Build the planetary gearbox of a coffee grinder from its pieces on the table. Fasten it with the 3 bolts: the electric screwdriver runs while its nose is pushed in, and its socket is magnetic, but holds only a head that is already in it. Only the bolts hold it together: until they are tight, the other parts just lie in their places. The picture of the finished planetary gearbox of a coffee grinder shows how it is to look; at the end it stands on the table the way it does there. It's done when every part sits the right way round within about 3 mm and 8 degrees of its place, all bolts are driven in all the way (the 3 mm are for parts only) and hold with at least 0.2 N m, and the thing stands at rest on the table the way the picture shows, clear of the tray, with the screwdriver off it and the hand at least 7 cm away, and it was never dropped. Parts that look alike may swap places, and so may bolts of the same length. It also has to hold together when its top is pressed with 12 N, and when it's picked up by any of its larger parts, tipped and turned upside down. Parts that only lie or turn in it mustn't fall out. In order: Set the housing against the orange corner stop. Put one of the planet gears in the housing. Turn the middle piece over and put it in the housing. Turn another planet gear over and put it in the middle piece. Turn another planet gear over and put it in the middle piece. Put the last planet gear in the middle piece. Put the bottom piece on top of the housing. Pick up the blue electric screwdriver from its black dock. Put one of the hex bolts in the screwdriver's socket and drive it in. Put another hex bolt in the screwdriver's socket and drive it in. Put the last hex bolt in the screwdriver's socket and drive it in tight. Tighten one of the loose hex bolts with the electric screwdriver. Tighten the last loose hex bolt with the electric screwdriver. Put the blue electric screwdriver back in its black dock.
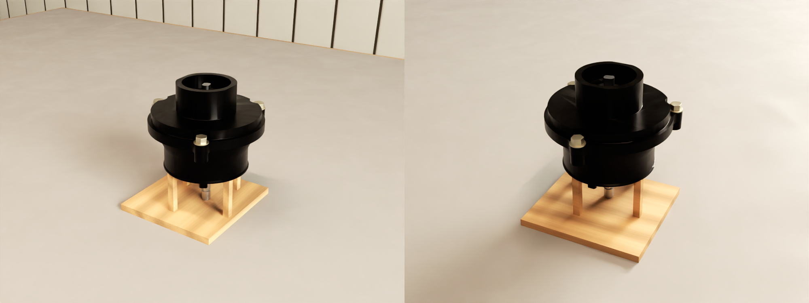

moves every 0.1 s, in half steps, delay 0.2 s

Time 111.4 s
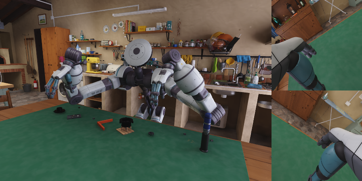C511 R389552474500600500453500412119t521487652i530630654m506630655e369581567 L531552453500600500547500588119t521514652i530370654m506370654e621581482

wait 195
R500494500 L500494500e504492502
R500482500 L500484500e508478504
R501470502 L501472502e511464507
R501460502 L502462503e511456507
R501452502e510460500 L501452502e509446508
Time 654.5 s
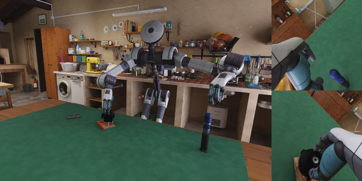C511 R447600534497600500490499401054t521520653i534594655m509595655e404563664 L606554448500600500575500566036t522481642i523403643m509446593e669520565

hold
hold
hold
hold
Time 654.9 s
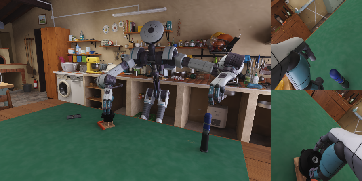C511 R447600534497600500490499401053t521520653i534594655m509594655e404563664 L606554448500600500575500566036t522481642i523403643m509446593e669520565

Rt500501499m500501500
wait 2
R499502498502492499500
R498504497506482498500
R498504497509478498500t500499501
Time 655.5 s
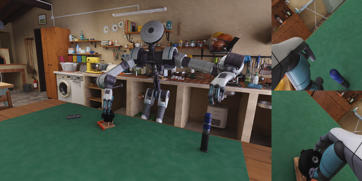C511 R447600534497600500490499401053t522521653i534594655m509595655e404563664 L606554448500600500575500566036t522481642i523403643m509446593e669520565

R499502496510478500500
R502504496508492501500t499499501
R502504499504512502500
R500504500500524503500
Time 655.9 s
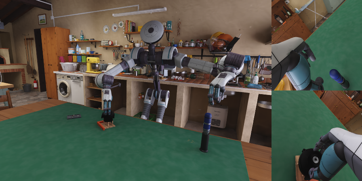C511 R447600533498600505504505400053t522521653i534594655m509595654e403560662 L606554448500600500575500566036t522481642i523403643m509446593e669520565

R500504500498528501500
R502502499498530501500
R502504499498530501500t501500500
R500500500500488500500i500501500
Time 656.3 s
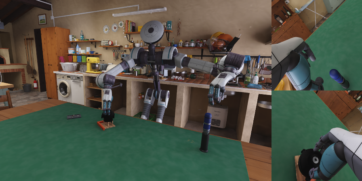C511 R447600533497600506491506401054t520520653i534593654m509595654e405561660 L606554448500600500575500566036t522481642i523403643m509446593e669520565

hold
Rt501501500
R500502500
hold
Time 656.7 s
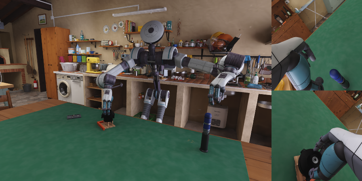C511 R447600533497600507491506401054t521520653i534594654m509595655e405562660 L606554448500600500575500566036t522481642i523403643m509446593e669520565

hold
hold
Rt501501499m500499500
hold
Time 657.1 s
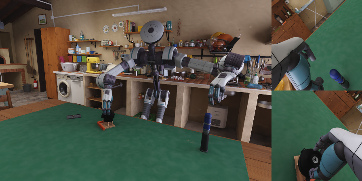C511 R447600533497600506491506401054t521520653i534594654m509595655e405562660 L606554448500600500575500566036t522481642i523403643m509446593e669520565

Rt501502499
R502502499500512500500
R503502498498524501500t500502500
R503504498500514500500
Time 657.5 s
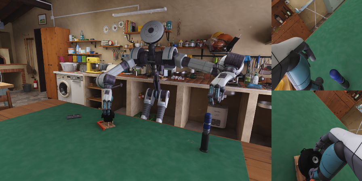C511 R447600533497600506490506401054t521520653i534594654m509594654e405562660 L606554448500600500575500566036t522481642i523403643m509446593e669520565

R502504499500490500500t500500501m500501500
R497504500502472499500
R497504500502466499500
R497504500500466497500
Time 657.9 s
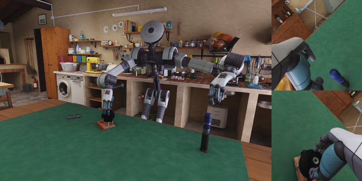C511 R447600533497600506488506401052t522521653i534594654m509594654e406563659 L607554448500600500575500566036t522481642i523403643m509446593e669520565

R498504501500468497500
R497504500500476497500
R499502498 L500500500
R500506500
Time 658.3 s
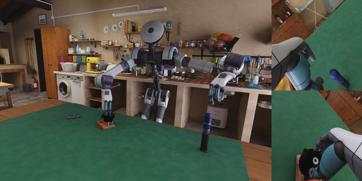C511 R447601533497600506511507401053t522521653i534594654m509595654e404560661 L606554448500600500575500566036t522481642i523403643m509446593e669520565

R500508500
R500510500
Rt499500500
R499502498500500500500
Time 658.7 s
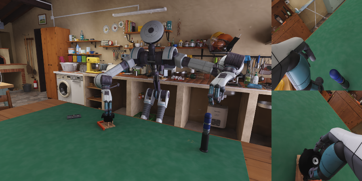C511 R447601533497600506514506401053t522521653i534594654m509595654e404560661 L606554448500600500575501566036t522481642i523403643m509446593e669520565

hold
hold
Ri500502500
Rt500501499
Ri499502501
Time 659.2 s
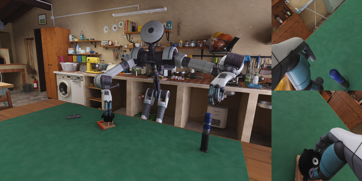C511 R447601532498600505514506401054t521520654i534594654m509595654e404560661 L606554448500600500575500566036t522481642i523403643m509446593e669520565

Rt500502499
hold
R500502500t500502500i500502500
hold
R500502500500502500500t500501501
R500502503498514501500
R498504507496526501500
R498504507493532498500
R498502507493530498500t500499500
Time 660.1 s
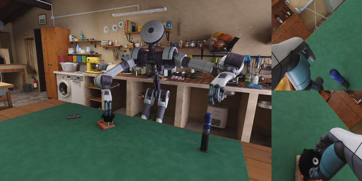C511 R447601533498600505510505401053t521521653i533595655m509595654e404561661 L606554448500600500575500566036t522481642i523403643m509446593e669520565

R499502506494518499500
R500504500i500499500
R499506498500502500500
R500508500
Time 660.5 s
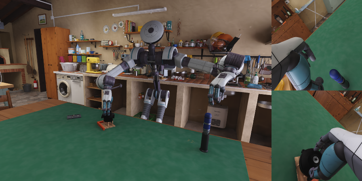C511 R447602534500600500491500400053t521521653i533596655m509595654e405565665 L606554448500600500575500566036t522481642i523403643m509446593e670520565

R500508500
Rt500501500
R500500500
hold
hold
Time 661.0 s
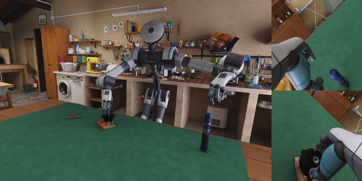C511 R447602534500600500489500401054t521520653i533595655m509595654e406565665 L606554448500600500575501566036t522481642i523403643m509446593e669520565

hold
hold
Ri501499500
hold
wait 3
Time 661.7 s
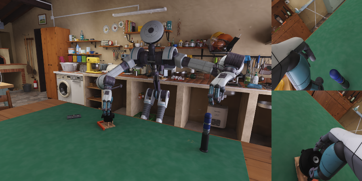C511 R447602534500600500490500401053t521521653i533595655m509595654e406565665 L606554448500600500575500566036t522481642i523403643m509446593e669520565

Ri499500500
Ri499501500
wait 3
Rt500497500i500503500m500502500
R499498498t500496500i500504500m500503500
R499490498m500503500
R499476498
R493464498
R481458492
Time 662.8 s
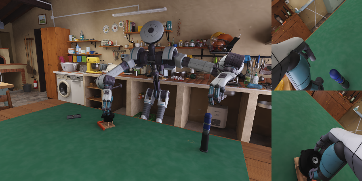C511 R447600533500600500490500401060t521518653i533598655m509598654e406565665 L606554448500600500575500566036t522481642i523403643m509446593e669520565

R464462483
R441476470
R425492462
R423502463
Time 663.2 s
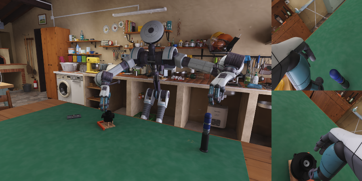C511 R441592531500600500490500401060t521518653i533598655m509598654e404561663 L606554448500600500575500566036t522481642i523403643m509446593e669520565

R435502469
R453500478e494486495
R470500488
hold
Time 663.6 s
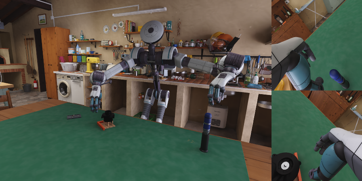C511 R427592524500600501490501401060t521518653i533598655m509598654e403558660 L606554448500600500575500566036t522481642i523403643m509446593e669520565

R499502498498500501500
hold
hold
hold
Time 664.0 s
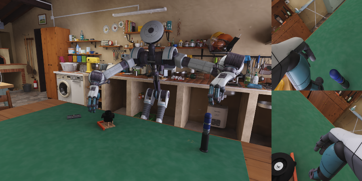C511 R424592523500600500490500401060t521518653i533598655m509598654e402556659 L606554448500600500575500566036t522481642i523403643m509446593e669520565

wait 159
R508502504t500497500i500503500m500503500
R520504510t500493500i500507500m500507500
R532506515500496500500t500490500i500510500m500510500
R538504516500490500500t501489500i500511500m500511500
R537504515500484500500t501488500i500511500m500511500
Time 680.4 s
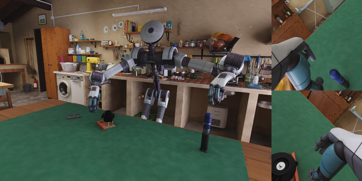C511 R426593523500600500490500401066t521515653i533601655m509601654e402557660 L606554448500600500575500566036t522481642i523403643m509446593e669520565

R533502513500480500500t500488500i500511500m500511500
R530502512500480500500t500488500i500511500m500511500
R529500511500478500500t500489500i500510500m500511500
R529500511500478497500m500508500
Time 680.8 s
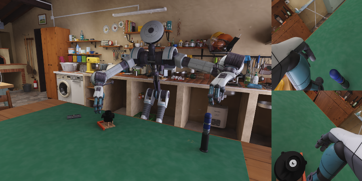C511 R433593527499600500500500400094t521501654i534615655m509615655e402558661 L606554448500600500575500566036t522481642i523403643m509446593e669520565

R529498511500480497500i500503500
R529500511502480499500i500501500
R529500511500480500500
R526506510500482500500
